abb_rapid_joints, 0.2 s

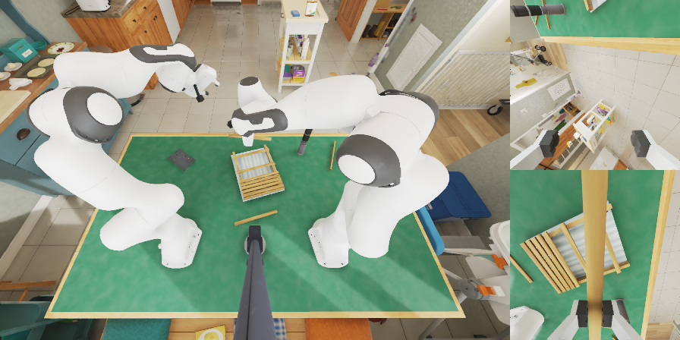R joints 80 9 -38 121 6 53 -45, 471 18 1016, 0 -1 -100, 99 -12 0, 15. L joints -43 20 53 110 38 41 -22, 717 227 1100, 27 -67 -69, 12 74 -67, 80. Head 0 60. Camera -93 0 1656, 50 0 -87, 0 -100 0
T_ROB_R: MoveAbsJ [80.2,8.9,-38.5,121.2,6.2,52.8,-44.8], vmax, fine, tool0;
T_ROB_R: g_MoveTo 14.8;
T_ROB_L: MoveAbsJ [-43.5,20.4,52.9,109.7,38.1,41.3,-21.8], vmax, fine, tool0;
T_ROB_L: g_MoveTo 80.0;
Set_head [-0.1,60.0];

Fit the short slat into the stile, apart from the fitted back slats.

T_ROB_R: MoveAbsJ [80.0,12.7,-37.8,125.5,9.0,45.4,-55.1], vmax, fine, tool0;
T_ROB_R: g_MoveTo 10.9;
T_ROB_L: MoveAbsJ [-42.0,13.5,49.6,110.8,28.1,46.8,-18.5], vmax, fine, tool0;
Set_head [-0.1,60.1];
